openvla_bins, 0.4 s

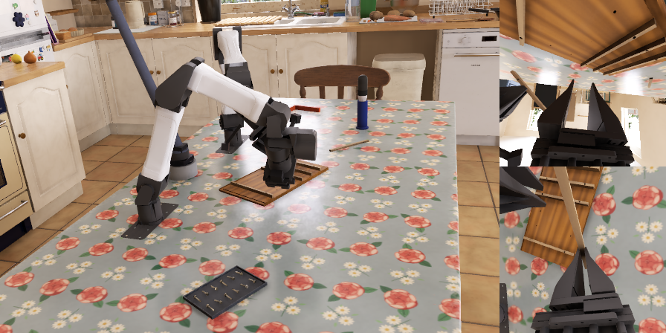R 100 5 1362, 15 52 84, 96 11 -24, 8. L 68 -37 1493, 71 69 12, 28 -43 85, 30. Camera 1389, -7 -92 -38

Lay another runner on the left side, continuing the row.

107 108 152 159 127 139 15 124 126 109 89 124 95 102
